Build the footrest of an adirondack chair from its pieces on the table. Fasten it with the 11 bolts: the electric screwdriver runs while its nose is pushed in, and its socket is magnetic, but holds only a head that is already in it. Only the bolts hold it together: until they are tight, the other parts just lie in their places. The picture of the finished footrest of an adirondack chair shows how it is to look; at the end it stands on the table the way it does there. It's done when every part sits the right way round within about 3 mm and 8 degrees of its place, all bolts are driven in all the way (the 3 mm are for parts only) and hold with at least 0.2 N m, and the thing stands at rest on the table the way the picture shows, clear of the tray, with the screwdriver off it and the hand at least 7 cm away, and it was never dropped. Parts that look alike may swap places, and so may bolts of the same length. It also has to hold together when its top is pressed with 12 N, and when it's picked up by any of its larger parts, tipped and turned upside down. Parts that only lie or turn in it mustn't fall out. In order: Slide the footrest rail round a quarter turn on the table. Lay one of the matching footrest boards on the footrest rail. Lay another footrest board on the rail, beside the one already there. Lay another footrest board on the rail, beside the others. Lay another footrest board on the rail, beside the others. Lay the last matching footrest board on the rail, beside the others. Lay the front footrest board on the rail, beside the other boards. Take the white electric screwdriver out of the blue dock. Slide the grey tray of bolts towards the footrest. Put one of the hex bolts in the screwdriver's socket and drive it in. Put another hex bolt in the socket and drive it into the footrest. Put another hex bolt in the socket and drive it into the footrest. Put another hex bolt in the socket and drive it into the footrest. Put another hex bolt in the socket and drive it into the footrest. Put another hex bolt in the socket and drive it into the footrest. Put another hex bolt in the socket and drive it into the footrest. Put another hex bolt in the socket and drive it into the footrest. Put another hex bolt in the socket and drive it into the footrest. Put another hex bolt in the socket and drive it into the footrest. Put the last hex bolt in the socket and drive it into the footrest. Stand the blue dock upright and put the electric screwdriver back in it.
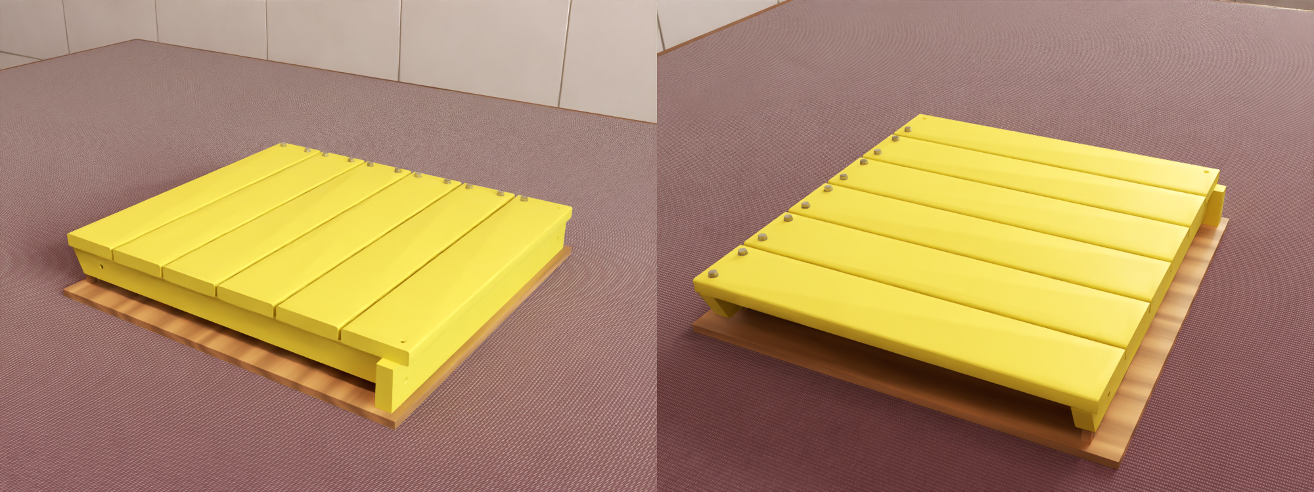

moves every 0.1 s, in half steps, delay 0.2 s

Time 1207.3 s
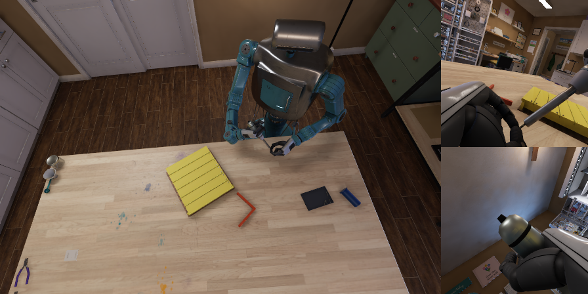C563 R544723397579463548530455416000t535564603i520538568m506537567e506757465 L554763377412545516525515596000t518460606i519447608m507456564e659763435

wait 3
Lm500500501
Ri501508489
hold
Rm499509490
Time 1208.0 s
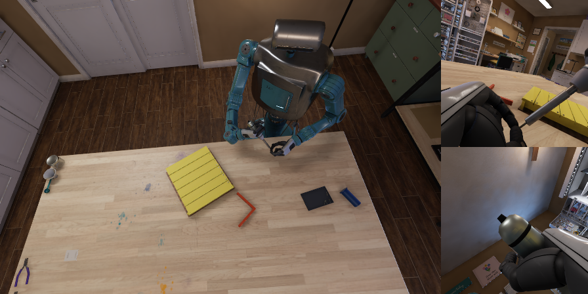C563 R544722397579463548530455416000t535564603i520538568m506537567e506757465 L554764377412545516525514596000t518459606i519446607m507456565e659763435

hold
L500500500
hold
Rm500509490 Li500503499
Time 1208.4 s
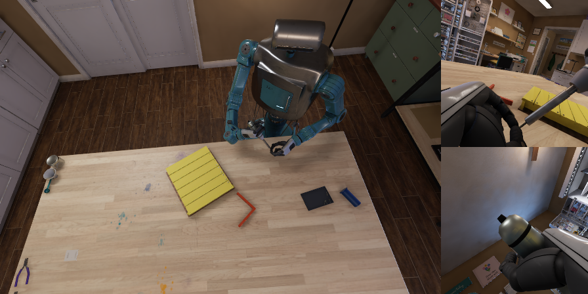C563 R544722397579463548530455416000t535564603i520538568m505537567e506757465 L554764377412545516525514596000t518459606i519446607m507456565e659763435

hold
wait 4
Rm501509490
hold
hold
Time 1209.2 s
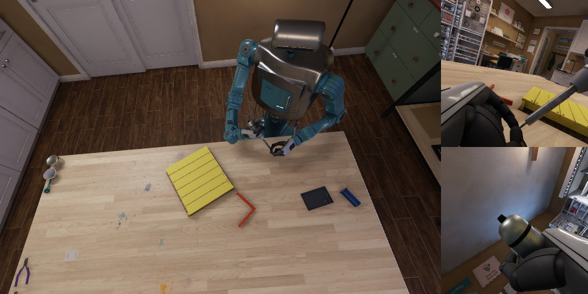C563 R544723397579463548530455416000t535564603i520538568m505537567e506757465 L554764377412545516525515596000t518459606i519447608m507456565e659763435

hold
hold
hold
Ri501508489m500509490
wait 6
Rm499509490
hold
hold
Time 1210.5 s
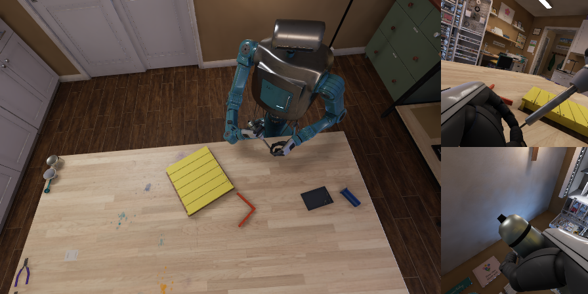C563 R544722397579463548530455416000t535564603i520538568m506537567e506757465 L554764377412545516525515596000t518459606i519447608m507456565e659763435

hold
hold
Rm500509490
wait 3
Rm501509490
hold
hold
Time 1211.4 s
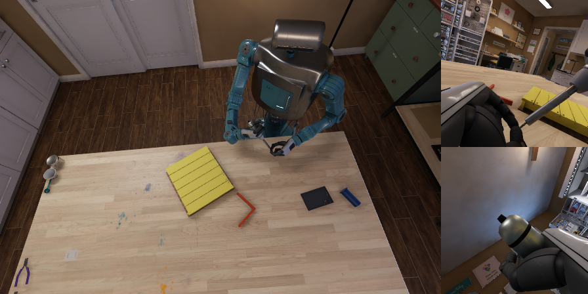C563 R544723397579463548530455416000t535564603i520538568m505537567e506757465 L554764377412545516525515596000t518459606i519447608m507456565e659763435

hold
Ri501508490
hold
hold
Rm500509490
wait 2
L500502500t500499499i500501499
Lt500501500i500499500
hold
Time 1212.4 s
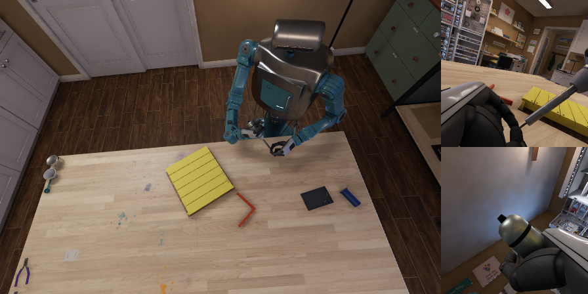C563 R544722397579463548530455416000t535564603i520538568m506537567e506757465 L554764377412545516525515596000t518459606i519447608m507456565e659763435

Lt500502500i500498500
Lt500503500i500497500
Lt500504500i499496500
Rm499509490 Lt500504500i499496500m500501504
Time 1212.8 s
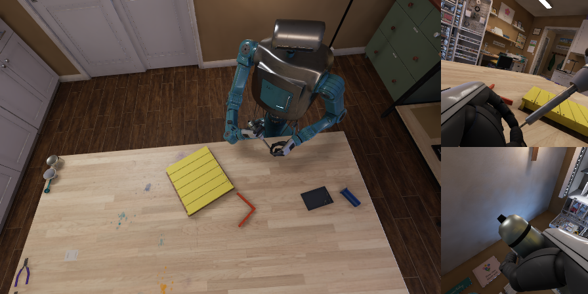C563 R544723397579463548530455416000t535564603i520538568m506537567e506757465 L554764377412545516525515596000t518461606i519445607m507456565e659763435

Lm500500506
Lt500502500m500500502
Ri501508489 Lm500500502
R500496502 Lm500500502
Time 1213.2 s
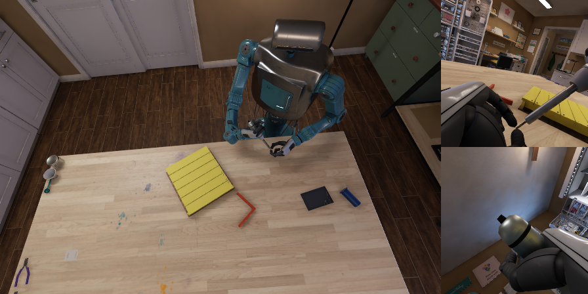C563 R544723397579463548530455416000t535564603i520538568m505537567e506757465 L554764377412545516525515596002t518465606i518440608m507456570e659763435

R496494503m501509490 L502502500
R491488504 L504506497m500500502
R487482505 L507510496m500500502
R480478504500504502500 L509512496m500500502
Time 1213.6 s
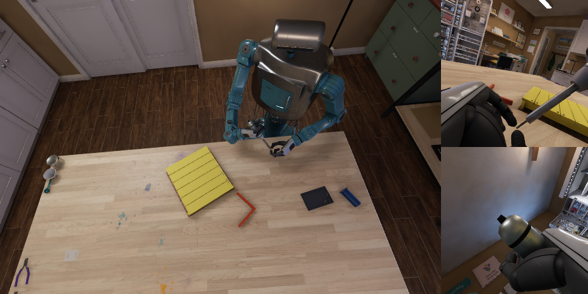C563 R543721398579463548530455416000t535564603i520538568m505537567e506757465 L554764377412545516525515596002t518466606i518440608m507456572e660763434

R469476500503508504500 L509512496m500500502
R460480492508512507500 L505510495
R454486483510516508500 L498508492
R448494474512522510500 L484504491502502500500
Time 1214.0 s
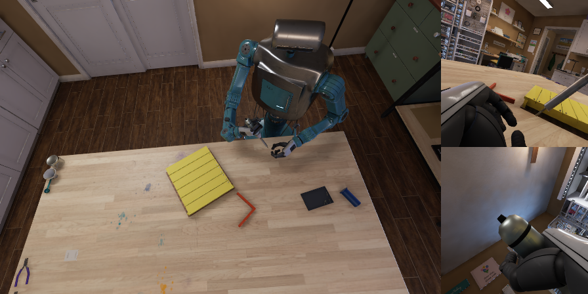C563 R538717398582463545528457414000t535564603i520538568m506537567e501757467 L556767376412545516525515596002t518466606i518440608m507457574e662761434

R442498465515526511500e456486515 L467502489502504500500
R439504462517528515500 L446500485502506498500
R438506460517530515500 L428496480503510495500
R441506461517530515500 L415496475503512495500
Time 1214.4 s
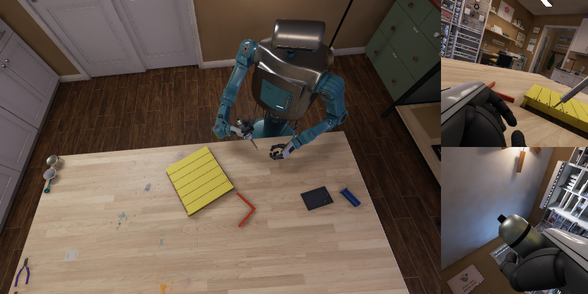C563 R527717391590466527516468407000t535564603i520538568m506537567e493754470 L551768374413546518527514595002t518466606i518440608m507457574e656765429

R441504461517530515500 L406496471503512495500
R439504464517530515500 L399498468503512493500
R439506464517530515500 L397498468505514493500
R441504461517532515500 L399498468505514495500
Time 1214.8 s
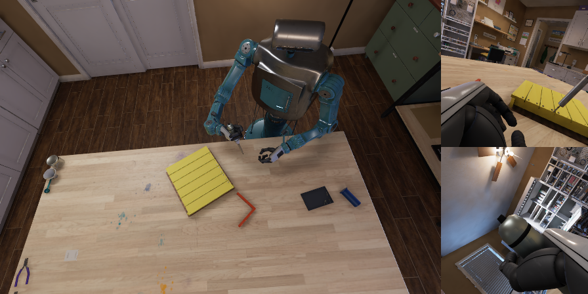C563 R515719382596473503498481402000t535564603i520538568m506537567e486751472 L533767369416548527536510593002t518466606i518440608m507457574e638770414

R443504461517532515500i502508489 L399498468503512495500
R445504462517530515500m500509490e462468512 L399498468503512495500
R445508462519530514500 L402496469503514495500e417460427
R448510464517528515500 L404496469503512495500e425450426
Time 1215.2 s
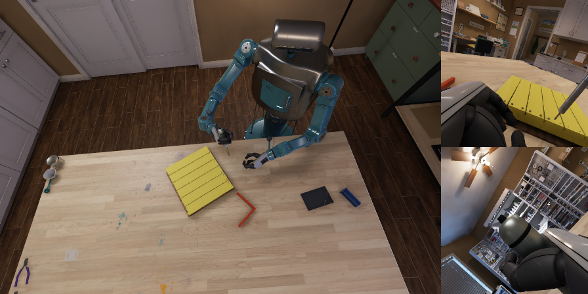C563 R502720373596484479478493403000t535564603i520538568m506537567e479745474 L511767362421550536545506589002t518466606i518440608m507457574e618767400

R454514467515526513500 L408496468503512495500e429440423
R464520473513520512500 L417498472503510495500e436436430
R474528481510516508500 L431500474503508495500
R483530489506510507500 L449500480
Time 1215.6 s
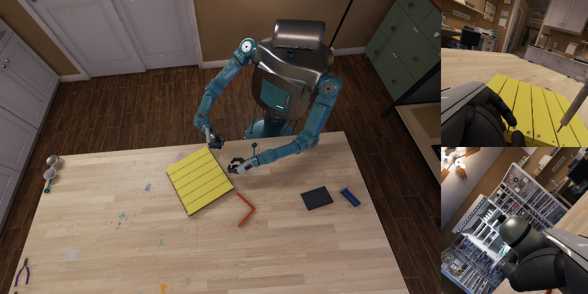C563 R492724365592495460460501408000t535564603i520538568m506537567e474740475 L491766356427552545554502584002t518466606i518440608m507457574e603755384

R491532496 L465498491502504498500
R497526496502502502500 L481500496
R500518498 L493500497
R502510500
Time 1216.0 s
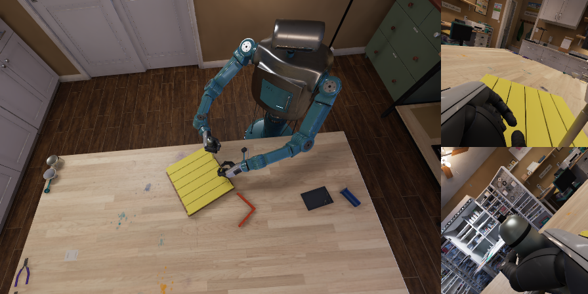C563 R488730362589500455455503411000t535564603i520538568m506537567e475741475 L482766353431553549557499582002t518466606i518440608m507457574e594748381

Ri501508489
hold
R500498500
hold
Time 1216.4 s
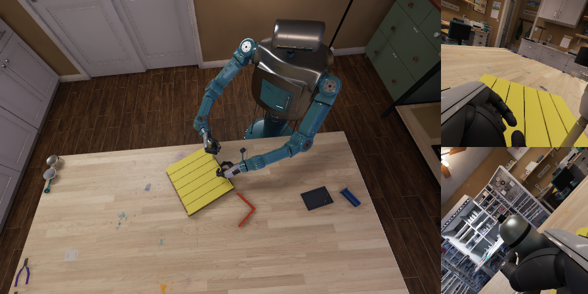C563 R488732362589500454454504411000t535564603i520538568m506537567e476742475 L481766353431553549557499582002t518466606i518440608m507457574e594748381

hold
hold
hold
hold
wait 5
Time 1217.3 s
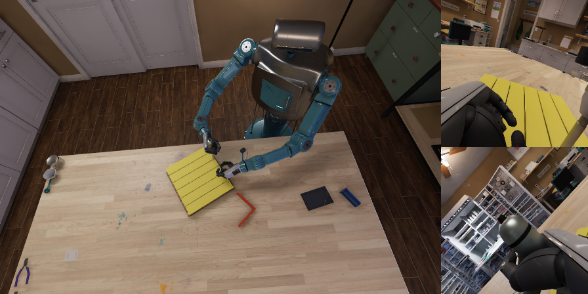C563 R488732362589500454454504411000t535564603i520538568m505537567e476742475 L481766353431553549557499582002t518466606i518440608m507457574e594748381

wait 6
Rm499509490
hold
hold
hold
Rm500509490
hold
Rm501509490
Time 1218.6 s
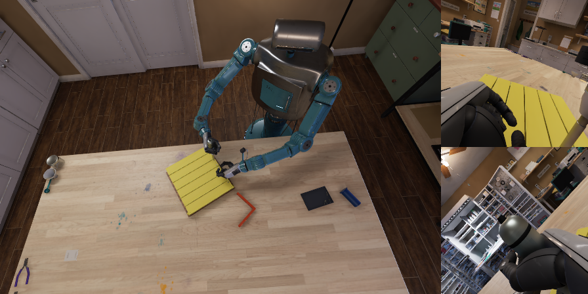C563 R488732362589500454454504411000t535564603i520538568m505537567e476742475 L481766353431553549557499582002t518466606i518440608m507457574e594748381

hold
hold
hold
hold
hold
hold
Ri501508489
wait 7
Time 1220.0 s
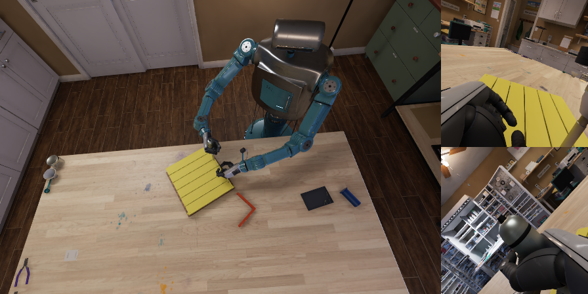C563 R488732362589500454454504411000t535564603i520538568m506537567e476742475 L481766353431553549557499582002t518466606i518440608m507457574e594748381

hold
hold
hold
hold
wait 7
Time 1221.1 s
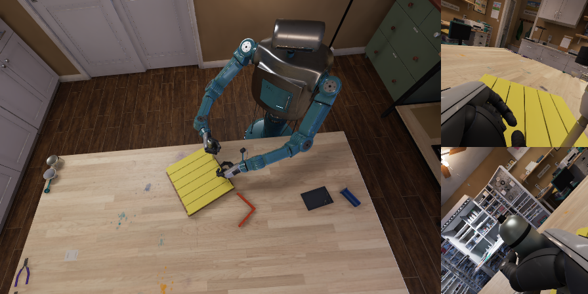C563 R488732362589500454454504411000t535564603i520538568m506537567e476742475 L481766353431553549557499582002t518466606i518440608m507457574e594748381

hold
hold
Rm500509490
hold
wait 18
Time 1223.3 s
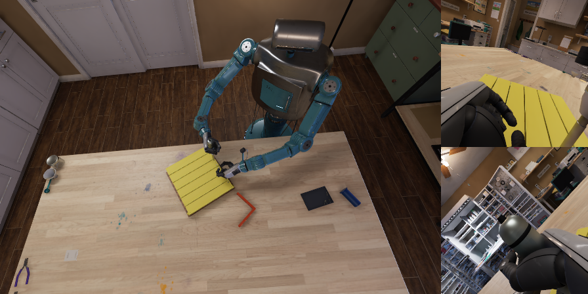C563 R488732362589500454454504411000t535564603i520538568m505537567e476742475 L481766353431553549557499582002t518466606i518440608m507457574e594748381

hold
hold
hold
hold
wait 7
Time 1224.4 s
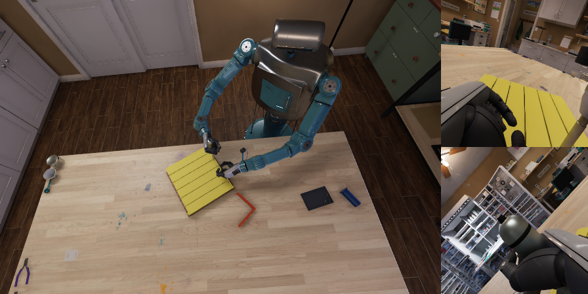C563 R488732362589500454454504411000t535564603i520538568m505537567e476742475 L481766353431553549557499582002t518466606i518440608m507457574e594748381

hold
hold
Ri502508489
hold
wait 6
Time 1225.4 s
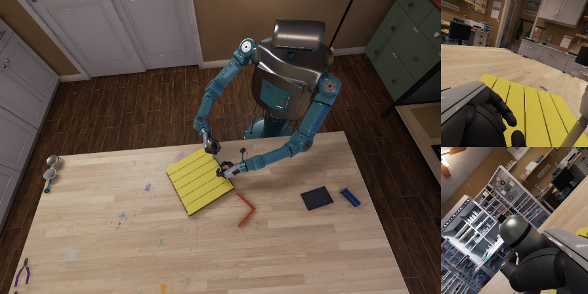C563 R488732362589500454454504411000t535564603i520538568m505537567e476742475 L481766353431553549557499582002t518466606i518440608m507457574e594748381

hold
hold
Ri501508489
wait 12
R500502502
R500506502
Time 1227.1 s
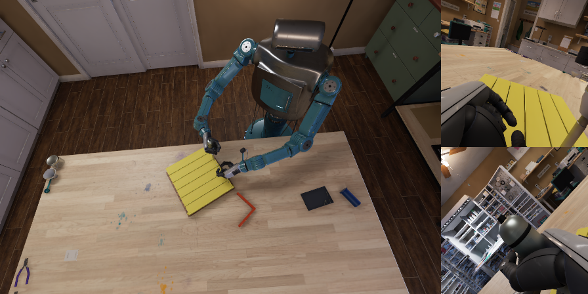C563 R488732362589500454454504411000t535564603i520538568m505537567e476742475 L481766353431553549557499582002t518466606i518440608m507457574e594748381

R500508502
R500506500
R500504500
R500504500
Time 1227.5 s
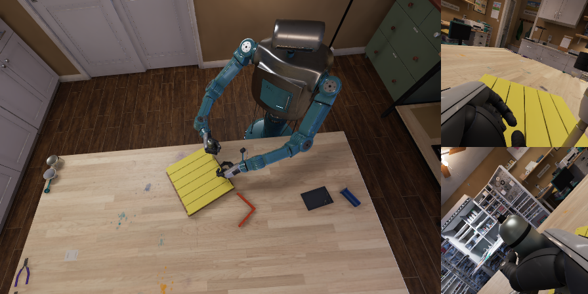C563 R488734362589500454454504411000t535564603i520538568m505537567e477743475 L481766353431553549557499582002t518466606i518440608m507457574e594748381

R500504500
R502506502
R503510504i501508490
R503512504
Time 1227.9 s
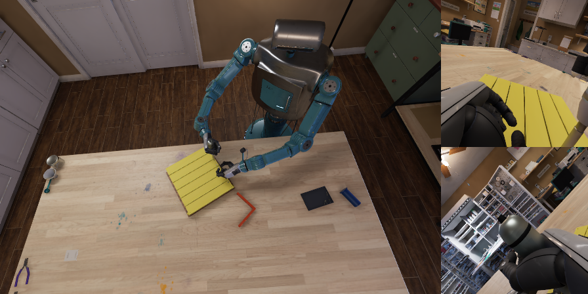C563 R488734362589500454454504411000t535564603i520538568m505537567e477743475 L481766353431553549557499582002t518466606i518440608m507457574e594748381

hold
hold
hold
hold
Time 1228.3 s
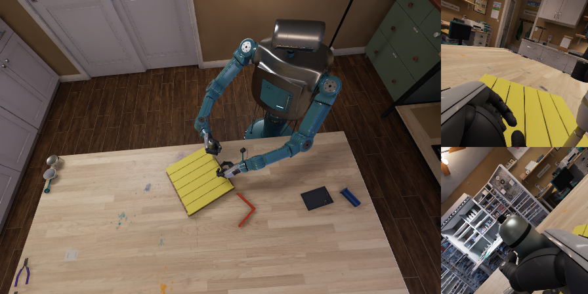C563 R489736363589501454454504411000t535564603i520538568m505537567e477744475 L481766353431553549557499582002t518466606i518440608m507457574e594748381

hold
R500500500i501508489
hold
hold
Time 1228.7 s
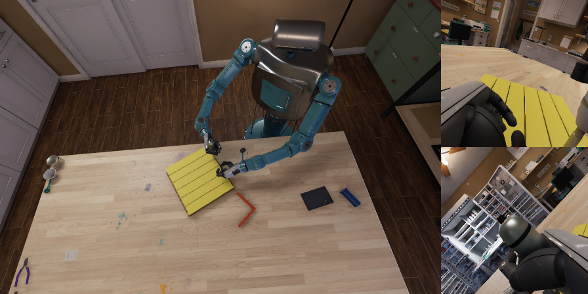C563 R489736363589500454454504411000t535564603i520538568m505537567e477744475 L481766353431553549557499582002t518466606i518440608m507457574e594748381

hold
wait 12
R500504500
R500508500
R502510500
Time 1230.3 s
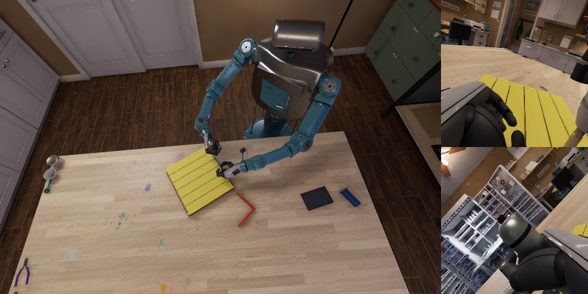C563 R489736363589500454454504411000t535564603i520538568m505537567e477744475 L481766353431553549557499582002t518466606i518440608m507457574e594748381

R502510500
hold
R500508500
hold
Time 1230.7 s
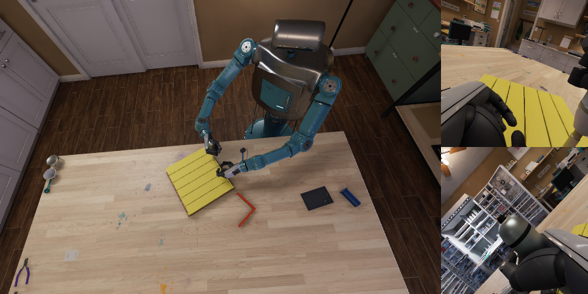C563 R489737363589501454454503411000t535564603i520538568m505537567e478744475 L481766353431553549557499582002t518466606i518440608m507457574e594748381

hold
Re517514494
R500510500
hold
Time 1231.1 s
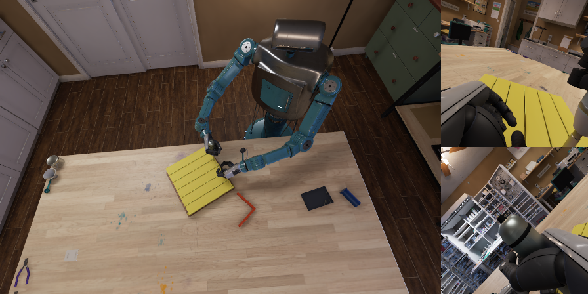C563 R489737363589501454454503411000t535564603i520538568m505537567e479745475 L481766353431553549557499582002t518466606i518440608m507457574e594748381

R498510500
R498512500
hold
Ri502507489
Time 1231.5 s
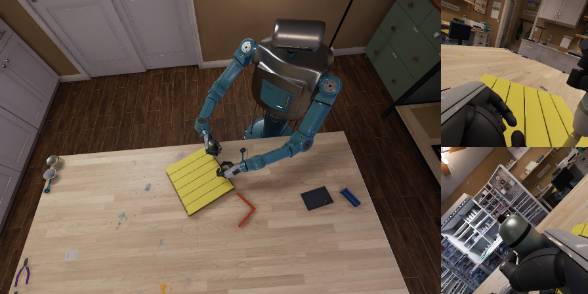C563 R489738363589501454454503411000t535564603i520538568m506537567e480746474 L481766353431553549557499582002t518466606i518440608m507457574e594748381

hold
R500512502
hold
hold
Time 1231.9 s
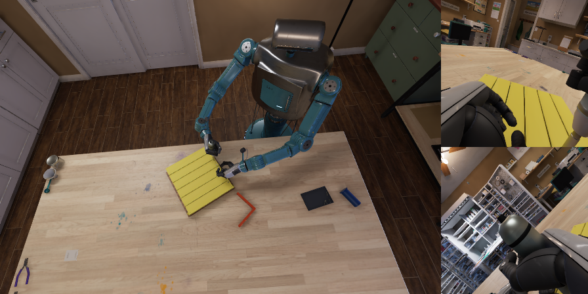C563 R489738363589501454454503411000t535564603i520537568m506537567e480746474 L481766353431553549557499582002t518466606i518440608m507457574e594748381

hold
R500512500
Ri501508490 L507500496498502500500
L517502494496504499500
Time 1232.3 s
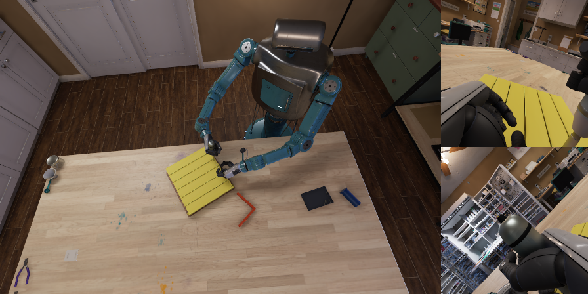C563 R489738363589501454454503411000t535564603i520537568m506537567e480746474 L481766353431553549557499582002t518466606i518440608m507457574e594748381

Rm499510490 L534502489493506497500
R500512500 L550502483491508496500
L566500476489512494500
Ri501508489 L579500469484516493500
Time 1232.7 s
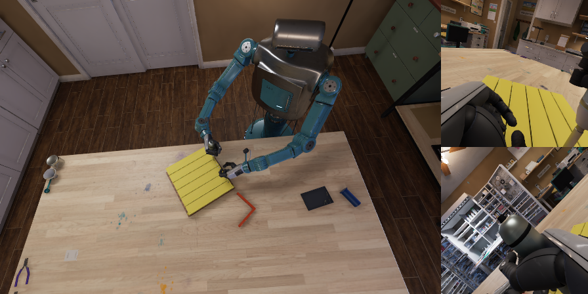C563 R489739363589501454454503411000t535564603i520538568m505537567e480746474 L488766351433556549560502580002t518466606i518440608m507457574e600749379

L589498467482520493500
R500512500 L596500470482520492500
L598502471480520492500
L601502473480520492500
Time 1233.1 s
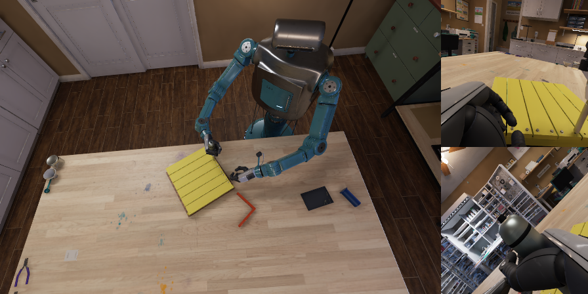C563 R489739363589501454454503411000t535564603i520538568m505537567e480746474 L509766344444567548571509570002t518466606i518440608m507457574e614748373

L600504471482520492500
Rm500509490 L597502467482520492500e568476484
R500512500i500508490 L597502467482520492500
L599498467482520493500t499500500
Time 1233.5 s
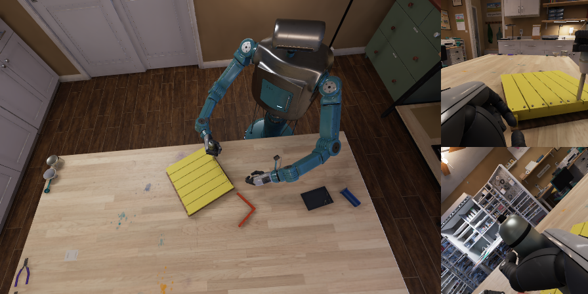C563 R489739363589501454454503411000t535564603i520538568m505537567e480746474 L528767339453576546580514559002t518466606i518440608m507457574e630744370

R500512502 L599500465482520493500
L597504463480520492500
L595504466480520490500
Ri501508489m501509490 L596500470482520492500
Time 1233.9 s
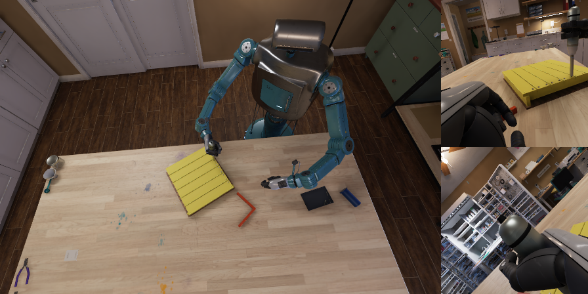C563 R489739363589501454454503411000t535564603i519538568m505537567e480746474 L552768331465585539589517543002t517466606i518440608m507457574e642739369

Rt499502499 L598498471482520492500
Rt499503498 L598500471482520492500
R500512500t499502499i502508489 L598500471480518492500
L598502471480518492500
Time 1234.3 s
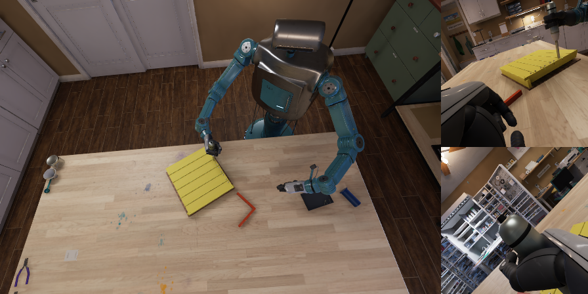C563 R489739363589502454454503411000t535564602i520538568m506537567e480746474 L573768324474592531595517528002t517466606i518440608m507457574e651734369

R500512500 L598502469482520492500
L598504469482520492500
L598504469481520490500
Rm499509490 L598504469480518490500
